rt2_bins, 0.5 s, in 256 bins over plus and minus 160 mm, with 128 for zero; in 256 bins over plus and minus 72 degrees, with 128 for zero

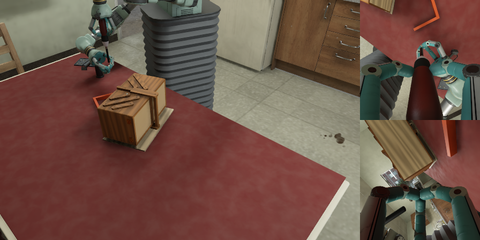R 460 160 127, -38 89 -27, -74 -46 -49, 0, tips 0 -8 131, 7 4 132, -6 4 132. L 451 153 303, 1 2 -100, 99 16 1, 27, tips 0 25 132, 17 -9 131, -17 -9 131. Base. Camera 627 1545 835, -29 -74 -61, -93 38 -1

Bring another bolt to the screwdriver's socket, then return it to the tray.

0 128 128 128 128 128 128 255 128 128 128 128 128 128 128 128 128 129 131 123 128 128 128 234 128 128 128 128 128 128 128 128 128 128 128 128
